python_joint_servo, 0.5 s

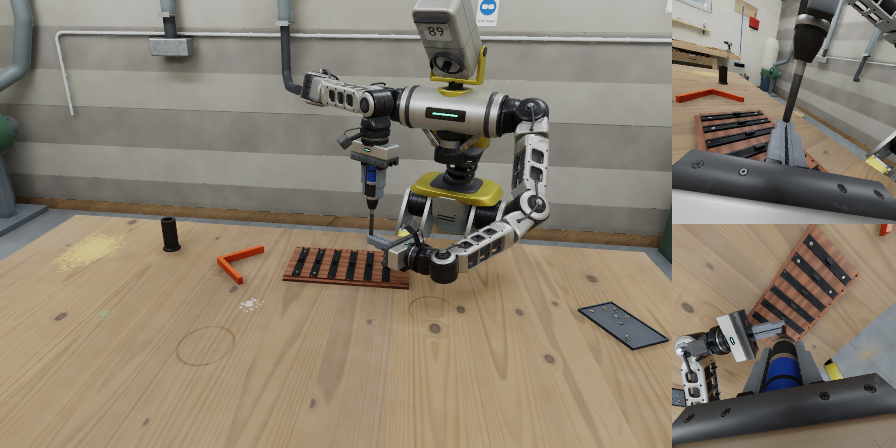R joints 105 17 -97 81 -75 91 78, 479 -40 214, 0 0 -100, -26 -97 0, 32. L joints 50 15 -58 50 -40 77 -101, 482 -33 88, -26 -97 -3, -97 26 0, 1. Torso joints 347. Base. Camera 1491 454 623, -79 -46 -40, -51 86 1
right.servo_j([1.839, 0.291, -1.685, 1.407, -1.313, 1.580, 1.363])
right.gripper.move(0.032)
left.servo_j([0.872, 0.269, -1.005, 0.879, -0.699, 1.346, -1.763])
left.gripper.move(0.001)
torso.move(0.347)
base.move(0.000, 0.000, 0.000)

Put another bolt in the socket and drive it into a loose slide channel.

right.servo_j([1.844, 0.290, -1.680, 1.407, -1.308, 1.583, 1.364])
right.gripper.move(0.022)
left.servo_j([0.872, 0.271, -1.004, 0.885, -0.696, 1.344, -1.760])
left.gripper.move(0.000)
